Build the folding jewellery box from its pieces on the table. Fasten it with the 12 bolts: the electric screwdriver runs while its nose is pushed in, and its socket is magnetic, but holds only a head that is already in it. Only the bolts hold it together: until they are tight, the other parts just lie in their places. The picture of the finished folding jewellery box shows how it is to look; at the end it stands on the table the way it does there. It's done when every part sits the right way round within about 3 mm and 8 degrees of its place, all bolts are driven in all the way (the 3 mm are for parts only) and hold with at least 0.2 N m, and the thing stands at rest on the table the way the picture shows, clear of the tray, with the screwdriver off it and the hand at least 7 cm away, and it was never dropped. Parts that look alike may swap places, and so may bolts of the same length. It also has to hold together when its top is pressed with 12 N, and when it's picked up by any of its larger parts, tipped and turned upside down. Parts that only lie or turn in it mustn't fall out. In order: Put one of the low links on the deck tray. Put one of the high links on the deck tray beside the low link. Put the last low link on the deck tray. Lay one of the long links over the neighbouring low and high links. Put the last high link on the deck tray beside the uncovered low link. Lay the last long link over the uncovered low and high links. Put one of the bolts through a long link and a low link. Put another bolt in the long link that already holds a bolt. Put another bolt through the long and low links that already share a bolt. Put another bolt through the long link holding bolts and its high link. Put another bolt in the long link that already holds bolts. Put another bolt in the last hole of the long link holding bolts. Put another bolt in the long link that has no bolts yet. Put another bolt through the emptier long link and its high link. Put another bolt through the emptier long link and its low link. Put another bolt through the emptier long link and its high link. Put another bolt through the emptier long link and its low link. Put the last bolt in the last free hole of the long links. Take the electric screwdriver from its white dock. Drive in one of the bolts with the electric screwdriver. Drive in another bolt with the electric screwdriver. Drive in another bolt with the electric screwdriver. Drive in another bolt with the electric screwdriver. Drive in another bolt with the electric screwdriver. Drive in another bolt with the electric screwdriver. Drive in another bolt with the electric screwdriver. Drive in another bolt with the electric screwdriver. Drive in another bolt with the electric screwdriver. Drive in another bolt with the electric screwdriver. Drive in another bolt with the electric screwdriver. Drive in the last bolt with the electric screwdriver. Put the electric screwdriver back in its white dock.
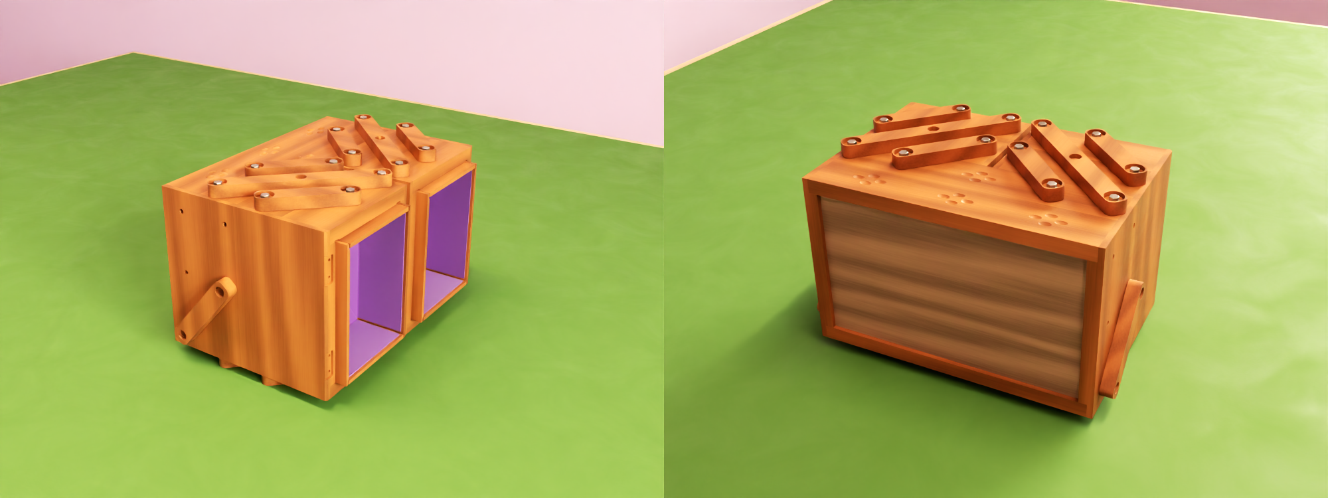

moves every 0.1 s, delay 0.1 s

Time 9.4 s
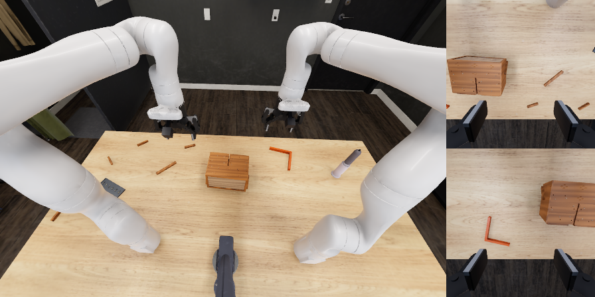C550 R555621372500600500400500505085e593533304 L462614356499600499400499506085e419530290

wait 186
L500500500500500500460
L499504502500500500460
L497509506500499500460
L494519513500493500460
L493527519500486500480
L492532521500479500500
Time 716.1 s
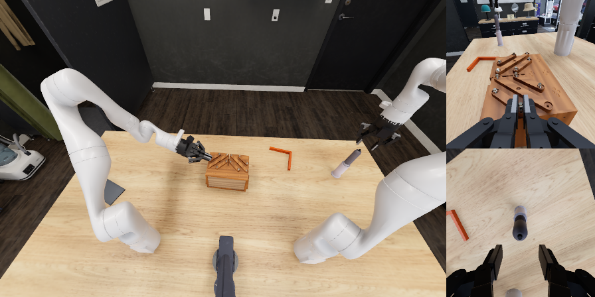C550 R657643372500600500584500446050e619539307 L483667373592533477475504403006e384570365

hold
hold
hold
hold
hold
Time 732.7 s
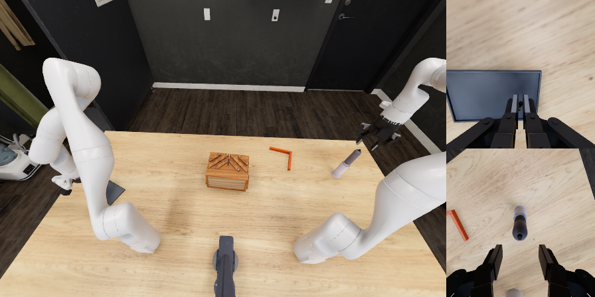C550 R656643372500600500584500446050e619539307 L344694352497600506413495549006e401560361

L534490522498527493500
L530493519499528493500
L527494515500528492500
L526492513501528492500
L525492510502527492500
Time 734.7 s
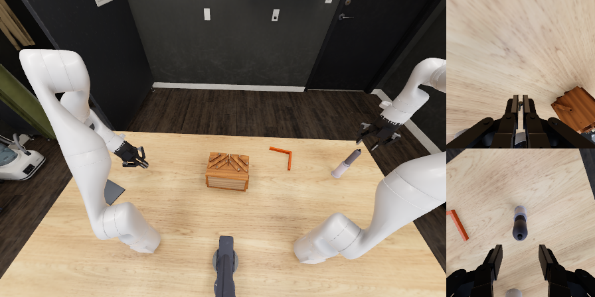C550 R657643372500600500584500446050e619539307 L405679371553584491572460557006e401550349

L527494503513522489500
L527493503514522489500
L528493502515521488500
L530493501515521488500
L530493501515521488500
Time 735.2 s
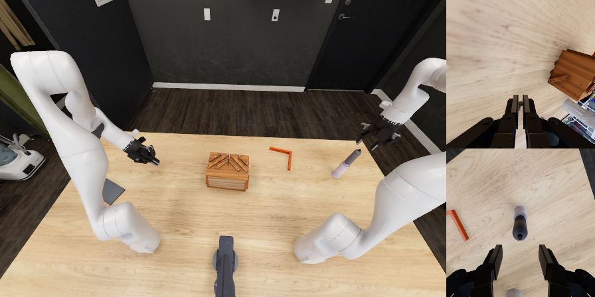C550 R657643372500600500584500446050e619539307 L420675372565575488576436511006e397551349

L530492502516520488500
L529493502517519488500
L528493501518518488500
L528493500518518488500
L527493500518517488500
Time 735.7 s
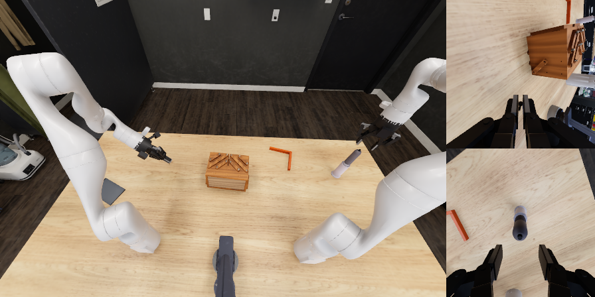C550 R657643372500600500584500446050e619539307 L435671373575564484556425464006e393552349

L527493499518516487500
L526494497518515487500e492507505
L525494497518515488500
L526493497519514488500
L525493498519513488500
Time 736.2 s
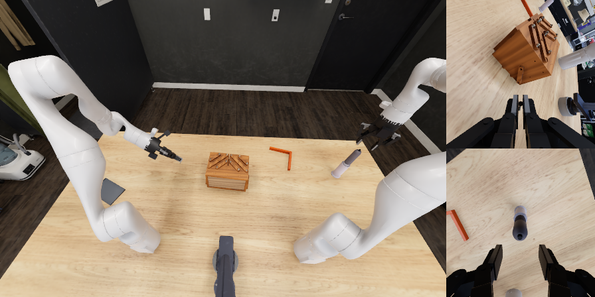C550 R657643372500600500584500446050e619539307 L449668372583552481524435428006e389555351

L525493497519512488500
L524493496519512488500
L525493495519511487500
L527493493519510488500
L529492490519510489500
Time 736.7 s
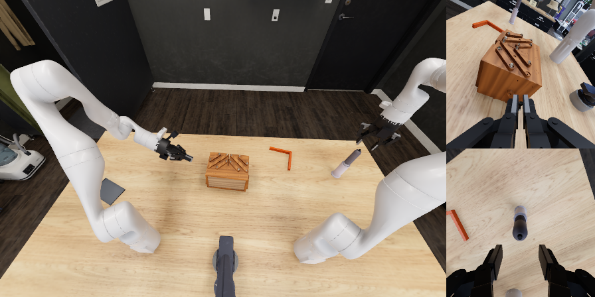C550 R657643372500600500584500446050e619539307 L463664369589540479494463407006e383560354

L534491488518508489500
L538492487515506491500
L535496488509504494500
L526501491504502498500
L514506496502500499500
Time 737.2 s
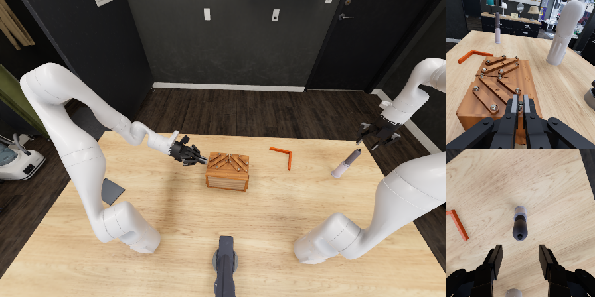C550 R656643372500600500584500446050e619539307 L480662363592533477481486403006e383564358

L506508498
L501506500
hold
hold
hold
hold
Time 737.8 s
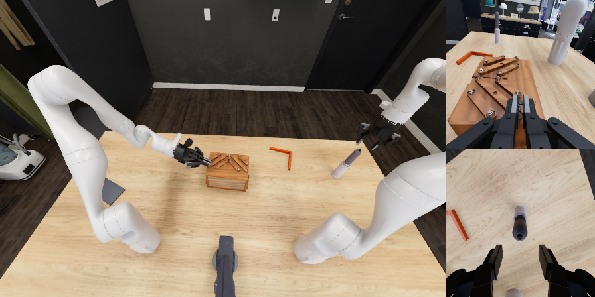C550 R657643372500600500584500446050e619539307 L482664363592532478481487403006e383566360

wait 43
L499502500
L497504501
L497505501
L498504501
L500503500e504501503
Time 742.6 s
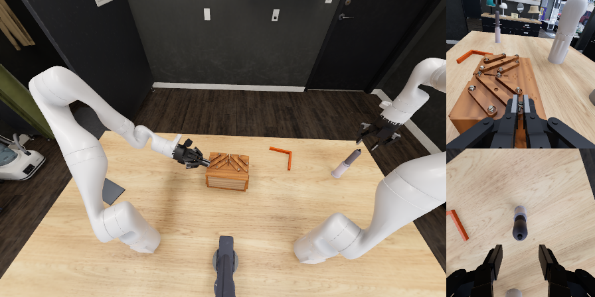C550 R657643372500600500584500446050e619539307 L481666363592532478481487403006e382568361

L500503500
L501502500
L501502500
L501502500
hold
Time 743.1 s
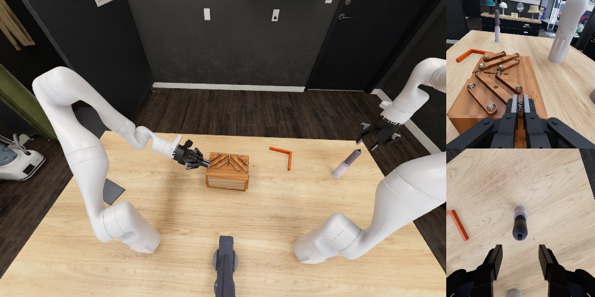C550 R657643372500600500584500446050e619539307 L481667363592532478481487403006e383568362

L500501500
L500502500
L499503500
hold
hold
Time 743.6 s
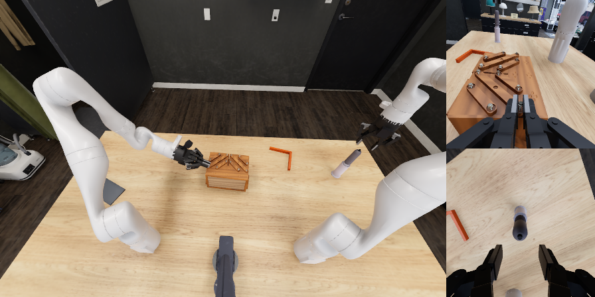C550 R657643372500600500584500446050e619539307 L481667363592532478481487403006e382569363

hold
hold
hold
hold
hold
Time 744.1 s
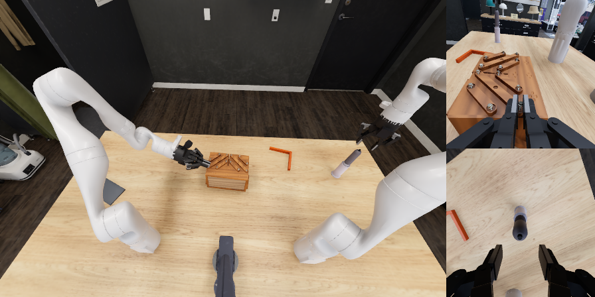C550 R657643372500600500584500446050e619539307 L481667363592532478481487403006e382569363

L499503500499500501514
L499503500499500501504
hold
hold
L500503501
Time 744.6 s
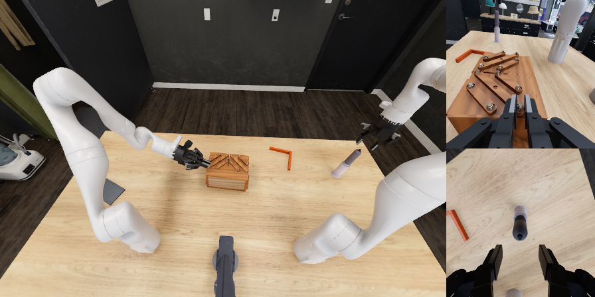C550 R657643372500600500584500446050e619539307 L481667363592532477480487403010e382569363

hold
hold
hold
hold
hold
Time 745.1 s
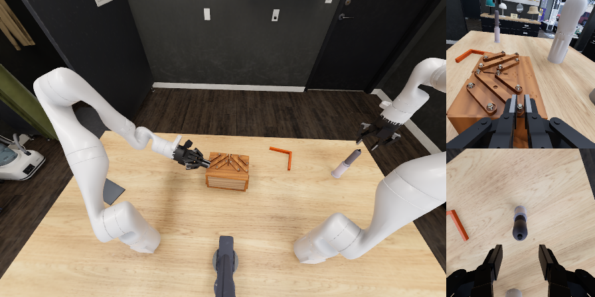C550 R657643372500600500584500446050e619539307 L481667363592532477480487403010e382569363

hold
hold
hold
hold
hold
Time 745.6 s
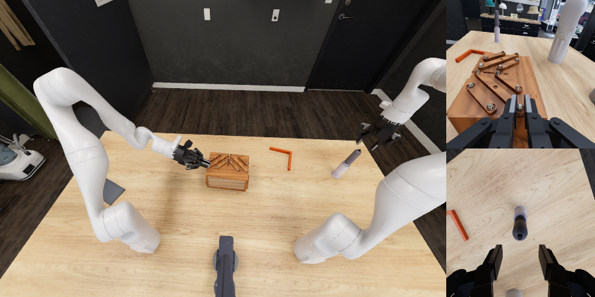C550 R657643372500600500584500446050e619539307 L481667363592532477480487403010e382569363

hold
hold
hold
hold
hold
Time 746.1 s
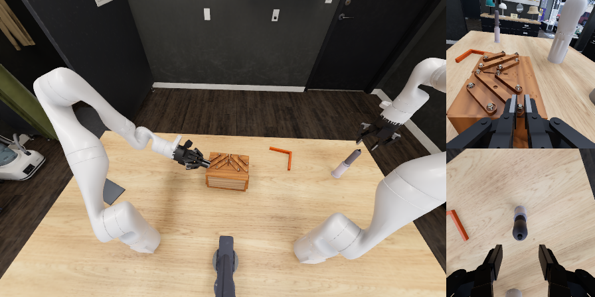C550 R657643372500600500584500446050e619539307 L481667363592532477480487403010e382569363

hold
hold
hold
hold
hold
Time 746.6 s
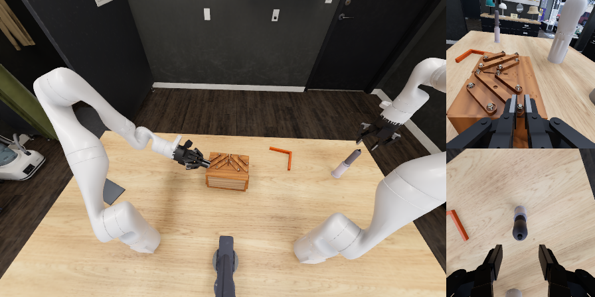C550 R657643372500600500584500446050e619539307 L481667363592532477480487403010e382569363

hold
hold
hold
hold
hold
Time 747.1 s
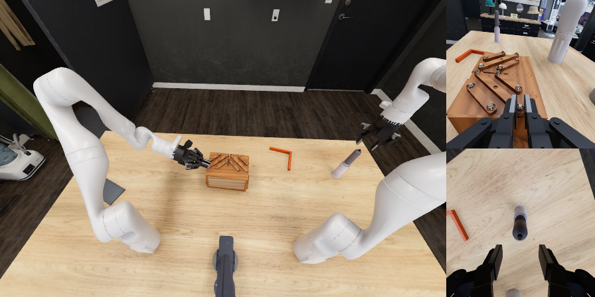C550 R657643372500600500584500446050e619539307 L481667363592532477480487403010e382569363

hold
hold
hold
hold
hold
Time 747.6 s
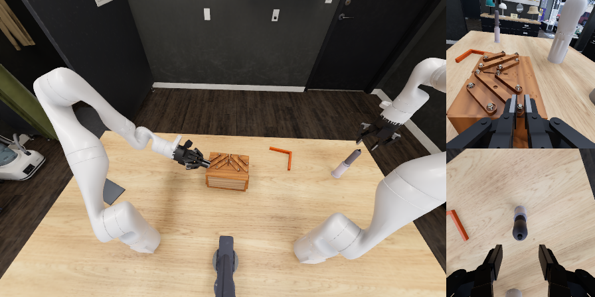C550 R657643372500600500584500446050e619539307 L481667363592532477480487403010e382569363

hold
hold
hold
hold
hold
